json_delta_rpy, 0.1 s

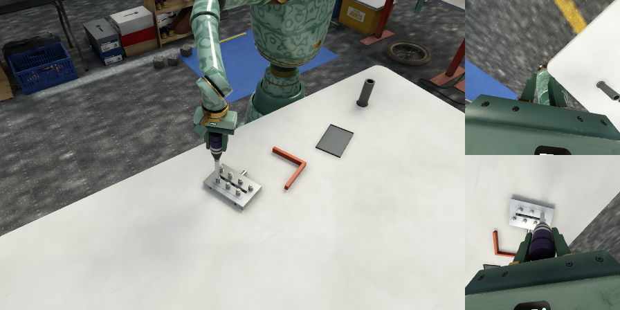R 266 -740 195, 0 -1 -100, -87 -50 0, 37. L 400 361 266, 0 0 -100, 30 -95 0, 24. Base. Camera 758 -1227 911, -45 51 -74, 75 66 0

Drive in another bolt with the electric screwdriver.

{"right": {"grip": 0.25}}
